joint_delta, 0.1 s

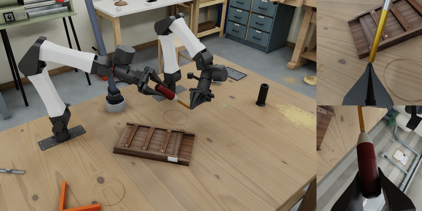R joints 57 -11 121 -1 108 49, 319 63 233, 75 59 -30, -29 70 65, 35. L joints -12 -11 139 34 46 90, 336 205 102, 36 -63 -69, -93 -19 -32, 2. Camera 1027 -464 782, -67 47 -58, 59 81 -2

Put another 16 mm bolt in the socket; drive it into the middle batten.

R500500500500500500495 L499476524472495520498
